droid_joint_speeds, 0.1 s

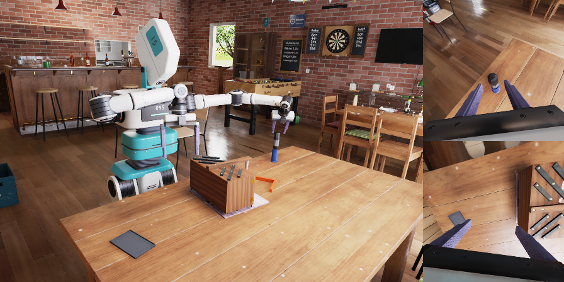R joints 105 24 -84 104 -83 101 -79, 433 -73 1040, 17 -6 -98, 35 94 0, 128. L joints 109 75 -111 53 -117 103 -72, 311 774 983, -41 41 -82, 71 70 -1, 62. Torso joints 341. Base. Camera 1385 -744 1457, -72 63 -30, 65 76 4

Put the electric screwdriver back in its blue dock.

done
